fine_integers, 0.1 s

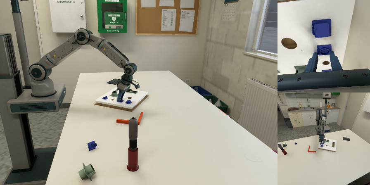R 571 -148 51, -29 19 -94, -54 -84 0, 30. Base. Camera 452 -1444 569, 18 92 -34, 98 -18 2
57084,-14752,5094,-28760,8516,5173,3033,0,0,0

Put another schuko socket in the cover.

57086,-14751,5081,-28759,8514,5171,4083,0,1,0
